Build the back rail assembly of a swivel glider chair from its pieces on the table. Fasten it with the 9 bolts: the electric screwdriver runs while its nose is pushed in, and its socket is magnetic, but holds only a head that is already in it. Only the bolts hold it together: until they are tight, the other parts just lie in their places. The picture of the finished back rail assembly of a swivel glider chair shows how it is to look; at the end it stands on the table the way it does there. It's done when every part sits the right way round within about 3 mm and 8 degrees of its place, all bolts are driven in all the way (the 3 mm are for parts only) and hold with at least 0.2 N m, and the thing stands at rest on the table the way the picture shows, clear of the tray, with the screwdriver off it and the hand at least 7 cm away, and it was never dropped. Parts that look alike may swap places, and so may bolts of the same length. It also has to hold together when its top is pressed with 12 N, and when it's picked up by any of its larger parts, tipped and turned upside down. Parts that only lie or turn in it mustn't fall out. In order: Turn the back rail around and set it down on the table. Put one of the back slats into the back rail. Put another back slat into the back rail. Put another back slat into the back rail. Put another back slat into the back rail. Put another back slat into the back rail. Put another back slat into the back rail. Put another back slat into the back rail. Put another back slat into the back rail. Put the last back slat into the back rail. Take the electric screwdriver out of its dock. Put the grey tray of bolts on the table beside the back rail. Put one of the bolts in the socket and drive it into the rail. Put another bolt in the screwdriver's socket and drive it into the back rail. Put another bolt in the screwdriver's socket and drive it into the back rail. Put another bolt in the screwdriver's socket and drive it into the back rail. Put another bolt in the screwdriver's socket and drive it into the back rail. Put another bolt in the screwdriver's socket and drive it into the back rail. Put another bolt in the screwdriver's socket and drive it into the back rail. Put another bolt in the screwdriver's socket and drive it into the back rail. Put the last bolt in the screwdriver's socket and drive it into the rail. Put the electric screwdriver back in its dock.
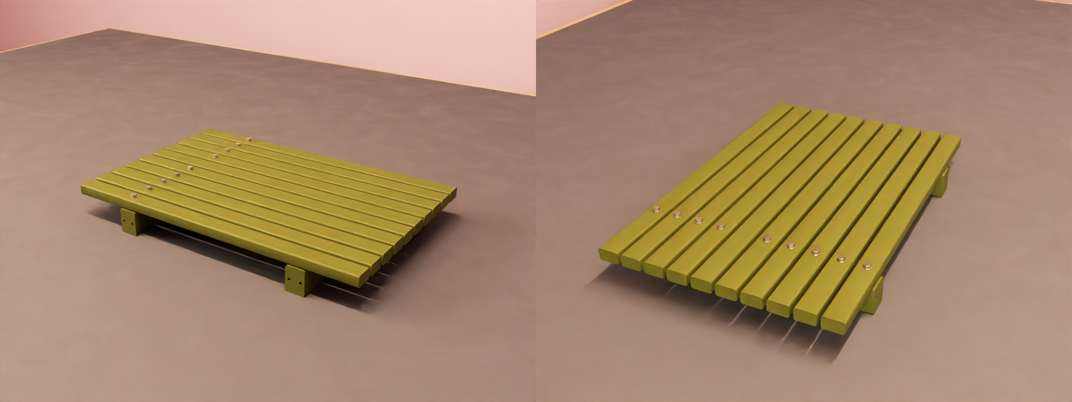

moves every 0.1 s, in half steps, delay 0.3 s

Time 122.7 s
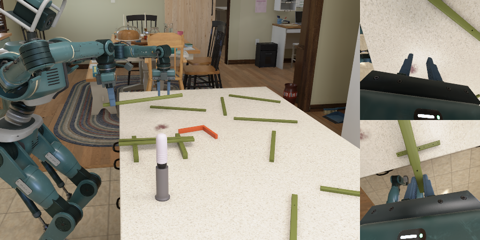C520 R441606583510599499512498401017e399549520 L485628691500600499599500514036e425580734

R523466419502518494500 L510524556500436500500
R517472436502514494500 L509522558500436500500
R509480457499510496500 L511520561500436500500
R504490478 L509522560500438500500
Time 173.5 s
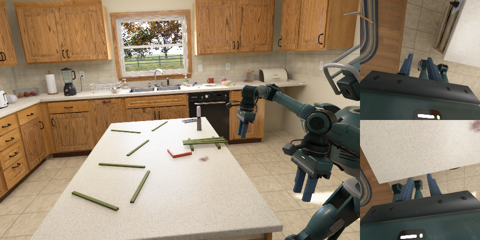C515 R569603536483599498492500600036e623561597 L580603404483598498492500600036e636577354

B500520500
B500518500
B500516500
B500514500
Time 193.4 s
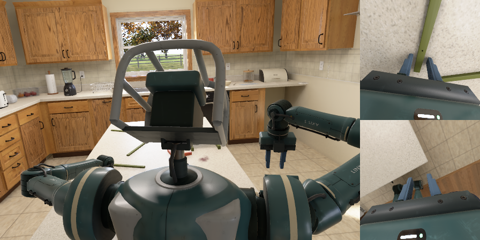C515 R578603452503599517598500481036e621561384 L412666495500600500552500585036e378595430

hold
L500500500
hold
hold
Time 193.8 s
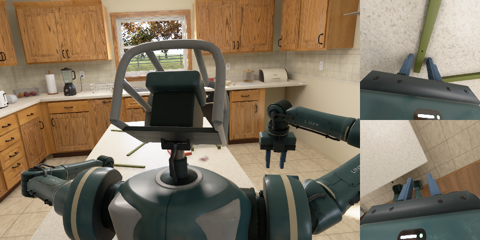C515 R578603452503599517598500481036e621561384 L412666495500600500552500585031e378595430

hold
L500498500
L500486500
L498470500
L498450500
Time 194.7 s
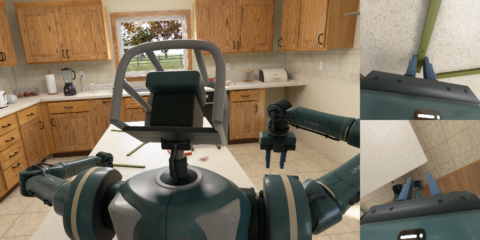C515 R578603452503599517598500481036e621561384 L412660495500600500552500585017e377594429

hold
L500498502
hold
hold
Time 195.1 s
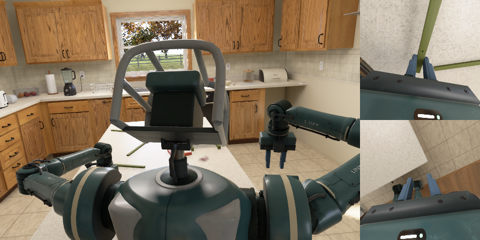C515 R578603452503599517598500481036e621561384 L412651495500600500552500585017e377591428

hold
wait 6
L507496497502502500500
L521488496502508500500
L539474495502518500500
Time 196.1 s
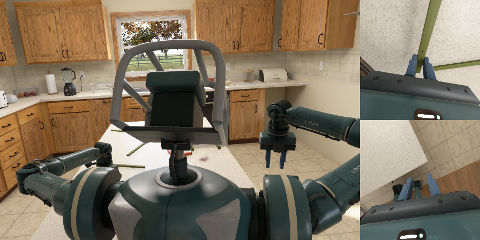C515 R578603452503599517598500481036e621561384 L411650495500600500552500585017e377591428

L561458490504530501500
L571448486506538501500
L577444487506540499500
L579444487506540499500e524478526
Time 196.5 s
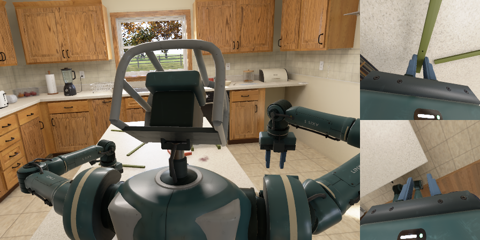C515 R578603452503599517598500481036e621561384 L418646494500600501560499580017e377591429

Re500500500 L582444486506542501500
L586444485506542503500e535478534
L584444486506542503500
L586438487506542501500
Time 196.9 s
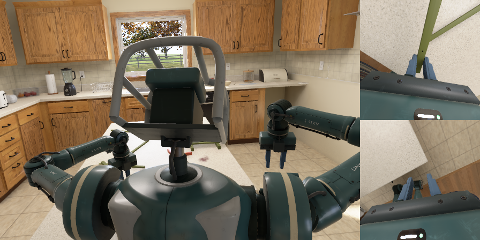C515 R578603452503599517598500481036e622560384 L435634491501600506582496557017e381588434

L586444485506540503500
L586444487508540503500
L583444488508542503500
L581444490508542503500e560464531
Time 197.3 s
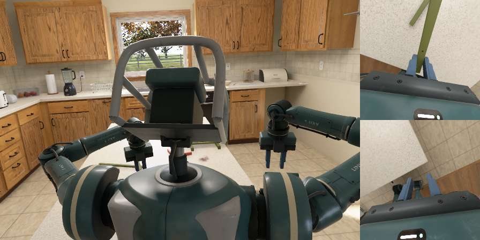C515 R578604452503599517598500481036e622560384 L454621488502599510596496528017e389583442

L581446488507538505500
L568456485506530503500
L546468490504522501500
L525484496502512500500
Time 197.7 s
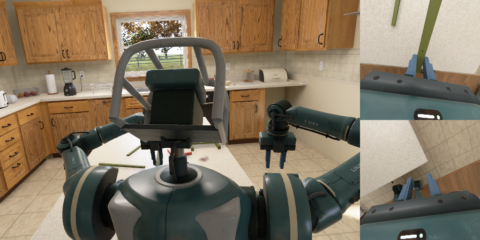C515 R578604452503599517598500481036e622560384 L473609485502599515600498496017e402576450

L511492498502506500500
L502498500
hold
hold
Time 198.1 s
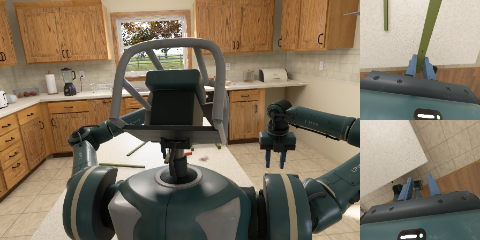C515 R578603452503599517598500481036e622560384 L482603483503599517598500482017e411572454

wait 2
B500500506
B500500518
B500500532
B500500545
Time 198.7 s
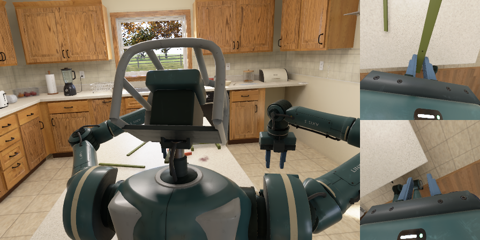C515 R578603452503599517598500481036e622560384 L482603483503598517598500481017e411572454

B500500556
B500500565
B500500568
B500500570
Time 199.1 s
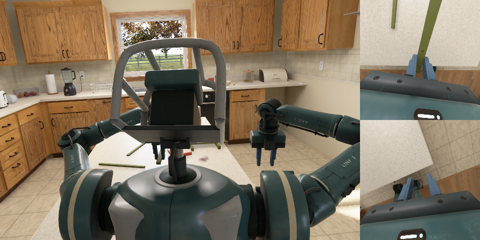C515 R570604459501599517600500490036e619560395 L471603482502598517600500490017e403572446

B500500570
B500500565
B500500556
B500500546
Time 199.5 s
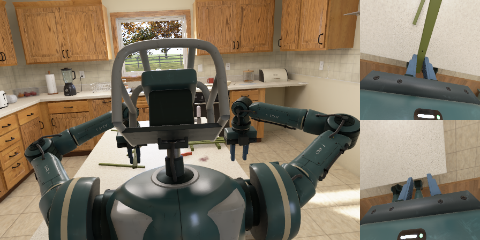C515 R547604473498599517599500511036e609560421 L446603474498598517599500511017e387572425

B500500535
B500500521
B500501508
B501504500
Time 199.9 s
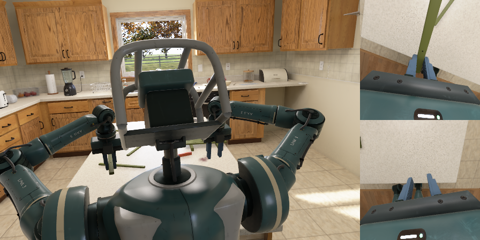C515 R526603481495599516596500529036e596560440 L426603464495598517596500529017e377572405

B502509499
B504515499
B506520500
B507525500
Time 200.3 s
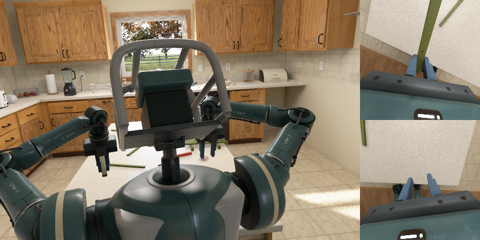C515 R521604482494599516595500532036e592560444 L422603461494598516595500532017e375572401

B507529500
B508532500
B509533500
B510535500
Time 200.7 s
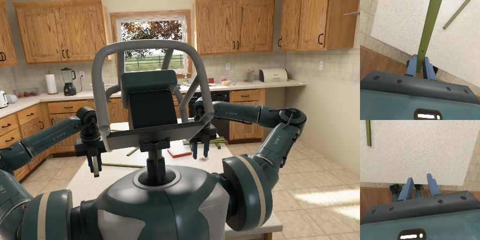C515 R513604482494599516595500532036e584560443 L414603461494598516595500532017e367572401

L500500500 B509535500
B509534500
B509532499
B508530499
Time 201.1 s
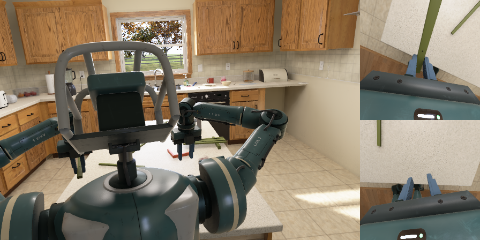C515 R497604480494599516595500532036e569560442 L398603460494598516595500532017e351572399

B507527500
B506523500
B505518500
B503512500
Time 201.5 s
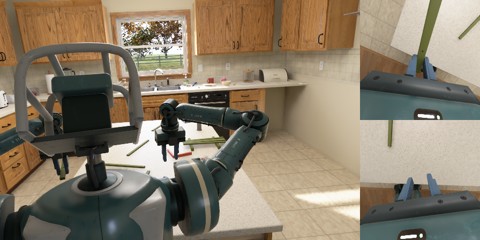C515 R482604479494599516595500532036e554560441 L383603459495598516595500532017e336572399

B502506500
hold
hold
hold
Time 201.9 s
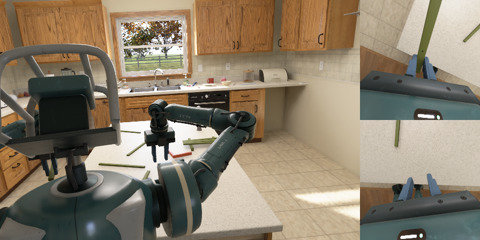C515 R474603479495599516595500532036e545560441 L375603458495598516595500532017e328572398

hold
hold
hold
hold
